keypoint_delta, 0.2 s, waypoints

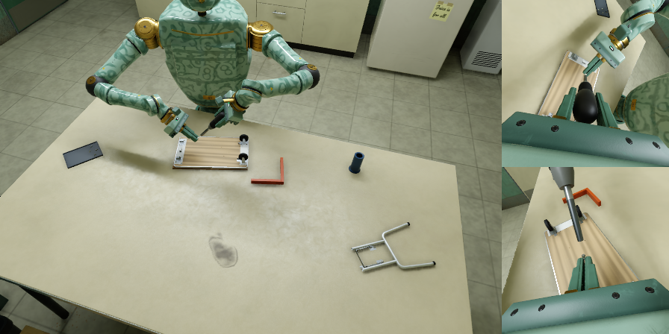R -226 1000 1014, 73 64 -23, -30 0 -96, 2. L -118 867 977, -60 78 19, -11 -31 94, 34. Base. Camera 1854, 0 76 65, 100 -1 0

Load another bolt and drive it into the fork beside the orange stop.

R500500500501500505499500496 L500500501500502489498496507
